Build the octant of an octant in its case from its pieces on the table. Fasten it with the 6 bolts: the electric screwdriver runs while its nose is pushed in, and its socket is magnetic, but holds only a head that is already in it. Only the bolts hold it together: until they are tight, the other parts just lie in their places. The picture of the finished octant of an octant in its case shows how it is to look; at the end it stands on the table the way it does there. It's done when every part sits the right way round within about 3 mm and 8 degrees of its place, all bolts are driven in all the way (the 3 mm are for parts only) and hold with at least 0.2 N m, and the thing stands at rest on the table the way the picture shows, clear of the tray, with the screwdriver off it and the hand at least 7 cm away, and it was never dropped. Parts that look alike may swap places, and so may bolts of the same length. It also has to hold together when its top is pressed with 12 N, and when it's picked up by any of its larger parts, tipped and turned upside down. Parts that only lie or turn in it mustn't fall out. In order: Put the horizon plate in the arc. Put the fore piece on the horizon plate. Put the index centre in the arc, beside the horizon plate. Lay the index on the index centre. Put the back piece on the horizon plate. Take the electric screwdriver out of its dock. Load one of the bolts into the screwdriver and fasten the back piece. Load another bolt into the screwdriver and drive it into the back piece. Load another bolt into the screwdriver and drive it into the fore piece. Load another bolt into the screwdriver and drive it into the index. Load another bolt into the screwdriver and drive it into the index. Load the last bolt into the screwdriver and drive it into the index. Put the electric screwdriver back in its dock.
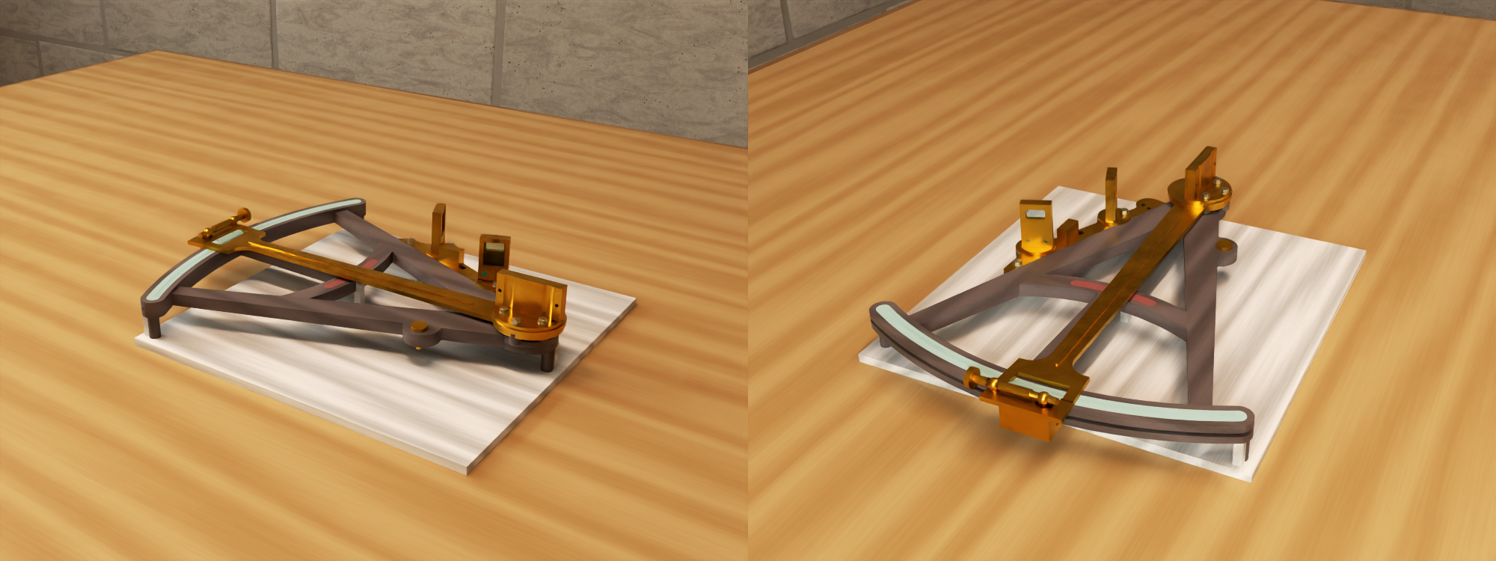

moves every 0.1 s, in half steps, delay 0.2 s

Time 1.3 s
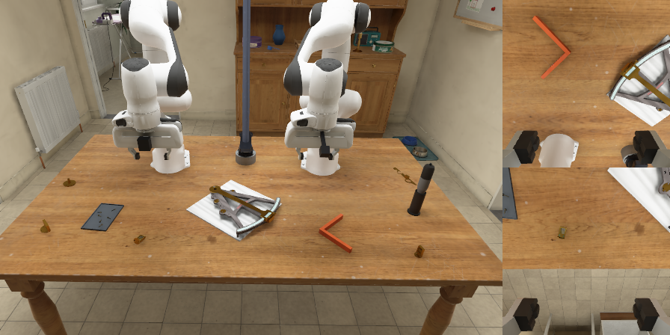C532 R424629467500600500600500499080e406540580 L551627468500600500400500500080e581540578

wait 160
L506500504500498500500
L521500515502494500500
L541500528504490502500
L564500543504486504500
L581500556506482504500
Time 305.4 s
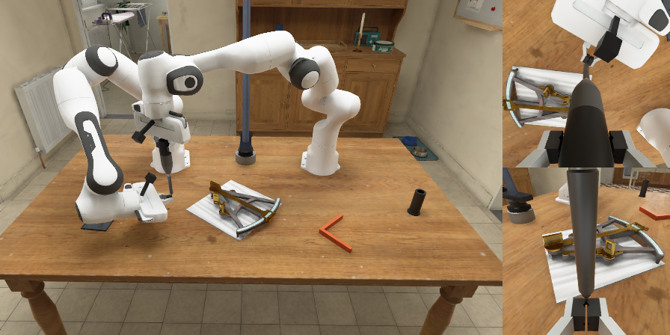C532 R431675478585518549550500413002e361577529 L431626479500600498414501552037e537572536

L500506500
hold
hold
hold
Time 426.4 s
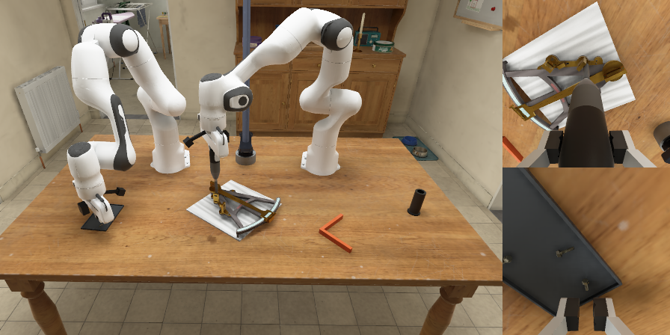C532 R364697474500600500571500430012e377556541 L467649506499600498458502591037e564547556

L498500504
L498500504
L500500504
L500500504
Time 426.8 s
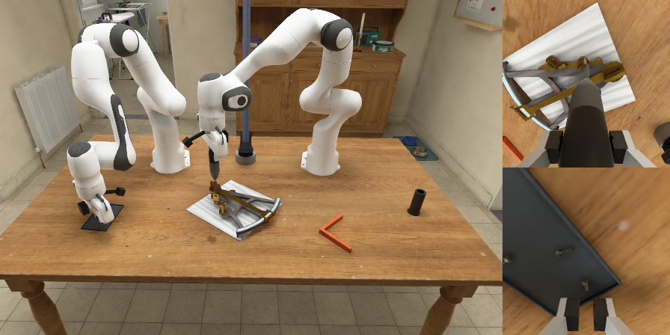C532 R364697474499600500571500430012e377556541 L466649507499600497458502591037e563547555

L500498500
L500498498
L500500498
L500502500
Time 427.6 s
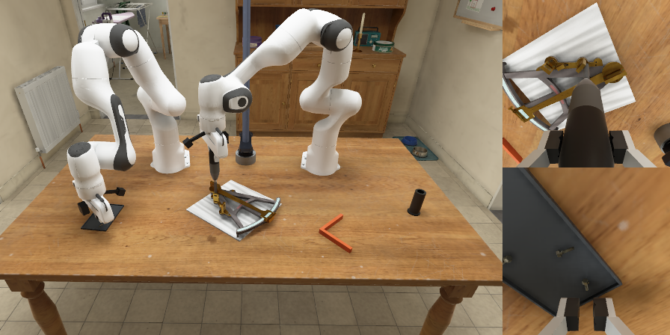C532 R364697474500600500571500430012e377556541 L467650507499600497458502591037e563547555

hold
L500500500498500502500
L498502498498500502500
L498502498
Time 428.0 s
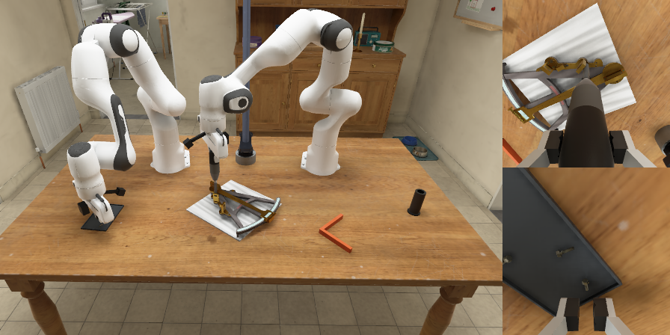C532 R364697474500600500571500430012e377556541 L467651507498600497458503591037e563547555

hold
L500502500
L500500500498500500500
L500500500500500500500
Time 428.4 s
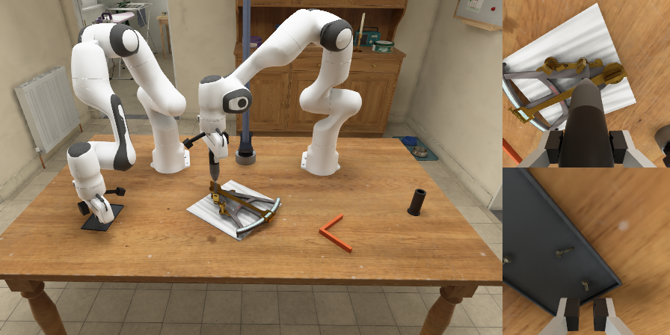C532 R364697474500600500571500430012e377556541 L466651507499600497458502591037e563547555

hold
L500498500500500500500
hold
hold
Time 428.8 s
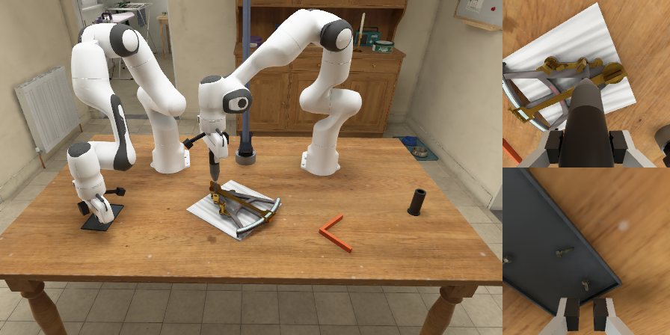C532 R364697474500600500571500430012e377556541 L467651507499600497458502591037e563547555

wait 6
L500500500
L500504500
L500506500
hold
L500506500
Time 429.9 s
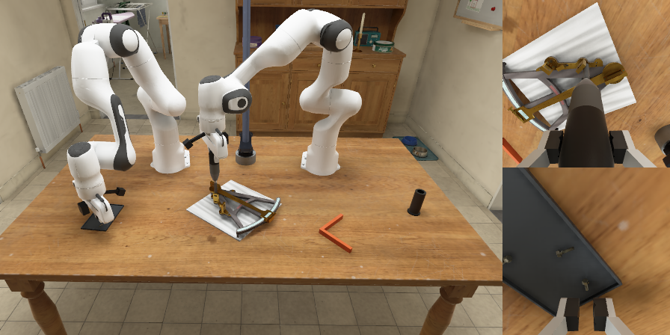C532 R364697474500600500571500430012e377556541 L466651507499600497458503591037e563547554

hold
hold
L502506500
L502508500
hold
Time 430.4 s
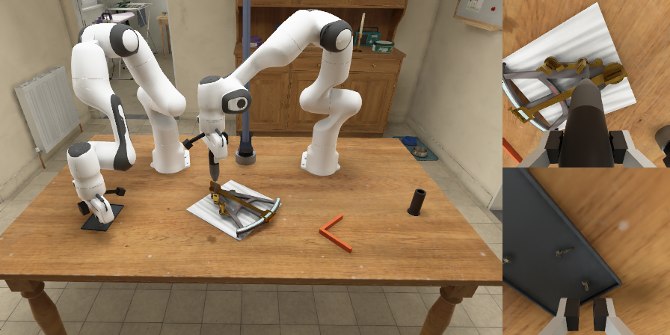C532 R364697474499600500571500430012e377556541 L466652507500600497458503591037e563547554

L500508500
L500508500
hold
L502508500
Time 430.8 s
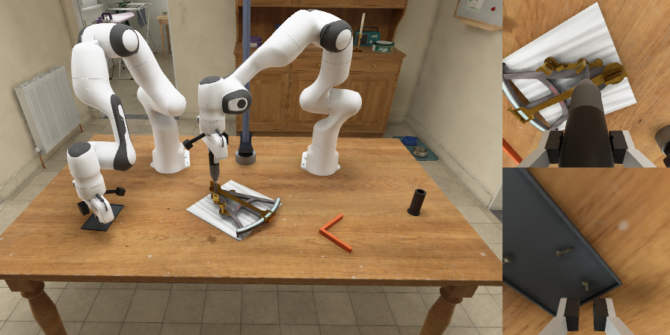C532 R364697474499600500571500430012e377556541 L466652507499600497458503591037e563547554

L502510500
hold
hold
hold
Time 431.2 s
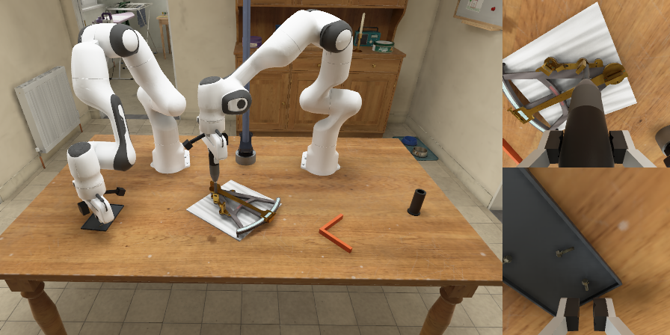C532 R364697474499600500571500430012e377556541 L466652507500600497458503591037e563548554

hold
L500510500
hold
hold
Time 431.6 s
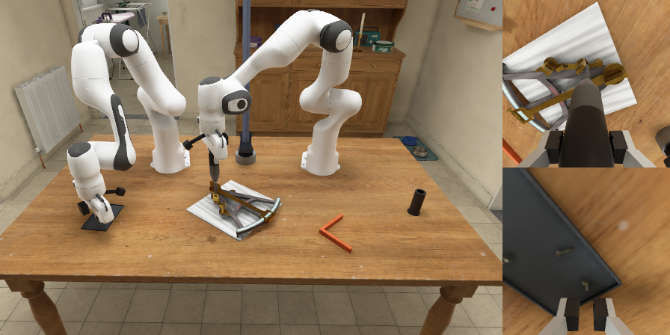C532 R364697474500600500571500430012e377556541 L466652507499600497458503591037e563548554

hold
hold
L502508500
hold
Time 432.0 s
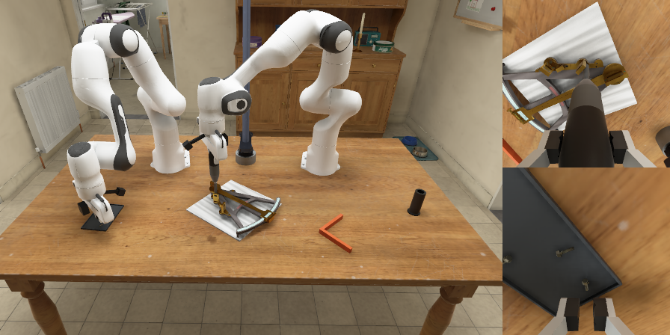C532 R364697474499600500571500430012e377556541 L466653507500600497458503591037e563548553

L502510500
hold
hold
hold
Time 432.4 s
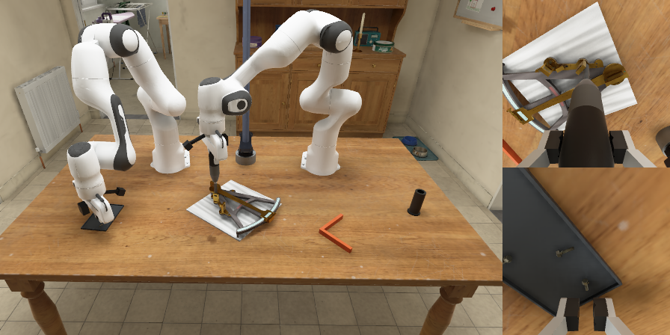C532 R364697474500600500571500430012e377556541 L466653507500600497458503591037e563548553

hold
hold
hold
hold
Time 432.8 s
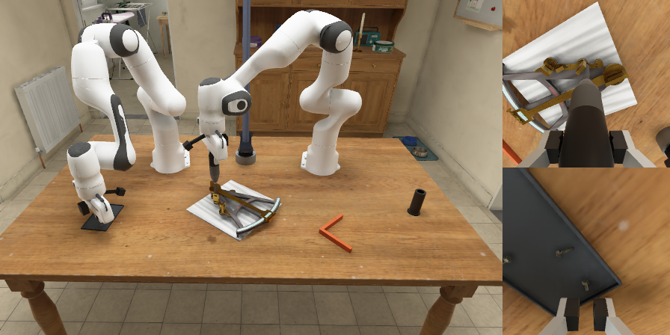C532 R364697474500600500571500430012e377556541 L466653507499600497458503591037e563548553

L500510500
hold
hold
L502508500
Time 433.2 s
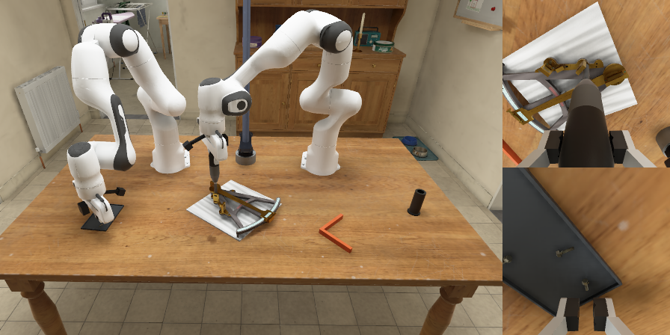C532 R364697474499600500571500430012e377556541 L466653507500600497458503591037e562548553

hold
L502508500
L500510500
hold
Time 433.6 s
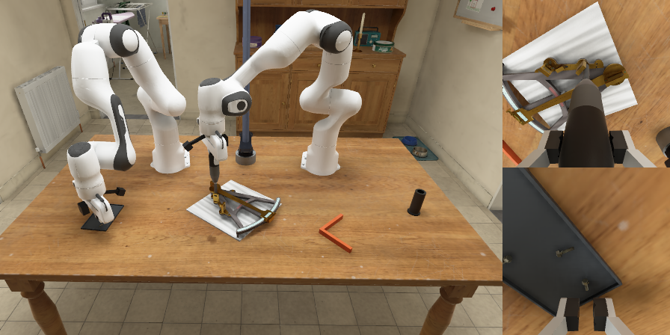C532 R364697474499600500571500430012e377556541 L466653507499600497458503591037e562548553

hold
R500502500
R500512500500492500500
R498522500500484500500
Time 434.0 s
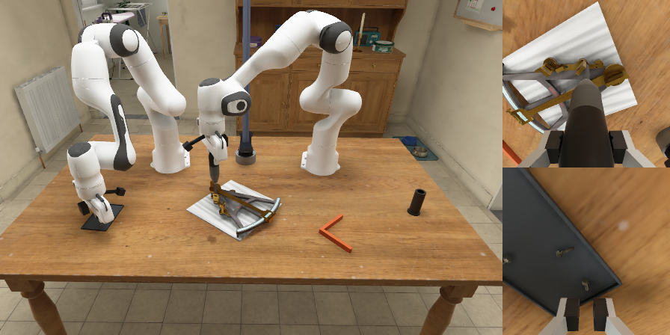C532 R364697474500600500571500430012e377556541 L466653507500600497457503590037e562548553

R498526502500484500500
R498522502500488500500
R500516502
R500512500500498500500
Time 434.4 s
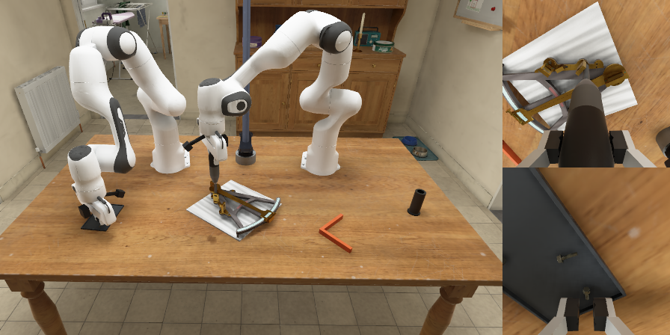C532 R364701474499600500577500436012e376558539 L466653507500600497458503591037e562548553

R500508500
R502506500
R500504500
hold
